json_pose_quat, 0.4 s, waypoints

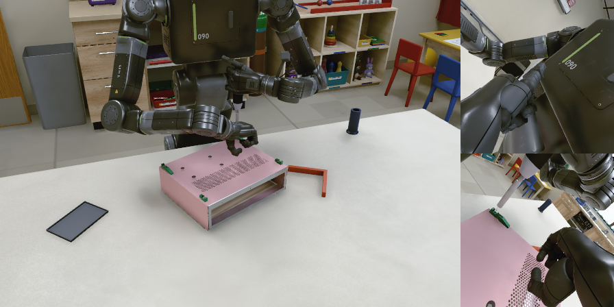R 294 18 133, -5 28 -96, -44 86 27, 3, tips 17 34 106, 18 60 107, 7 43 74, -10 41 66, -22 39 60. L 91 38 331, -98 -22 5, -22 97 -8, 0, tips 65 -96 80, 22 -36 71, 5 -30 62, -11 -30 64, -29 -45 76. Base. Camera 1318 -379 792, -81 28 -52, 32 95 0
{"right": {"position": [0.294, 0.018, 0.133], "rotation": [0.010, -0.225, 0.964, 0.142], "gripper": 0.003, "thumb": [0.017, 0.034, 0.106], "index": [0.018, 0.060, 0.107], "middle": [0.007, 0.043, 0.074], "ring": [-0.010, 0.041, 0.066], "little": [-0.022, 0.039, 0.060]}, "left": {"position": [0.091, 0.038, 0.331], "rotation": [0.715, 0.049, -0.689, 0.106], "gripper": 0.000, "thumb": [0.065, -0.096, 0.080], "index": [0.022, -0.036, 0.071], "middle": [0.005, -0.030, 0.062], "ring": [-0.011, -0.030, 0.064], "little": [-0.029, -0.045, 0.076]}, "base": [0.000, 0.000, 0.000]}

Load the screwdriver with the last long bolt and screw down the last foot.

{"right": {"thumb": [0.017, 0.033, 0.106], "middle": [0.006, 0.043, 0.074], "little": [-0.021, 0.039, 0.060]}, "left": {"position": [0.092, 0.039, 0.326], "rotation": [0.713, 0.048, -0.691, 0.106], "thumb": [0.064, -0.096, 0.080], "index": [0.022, -0.038, 0.068], "middle": [0.005, -0.033, 0.057], "ring": [-0.011, -0.032, 0.061], "little": [-0.029, -0.045, 0.075]}}
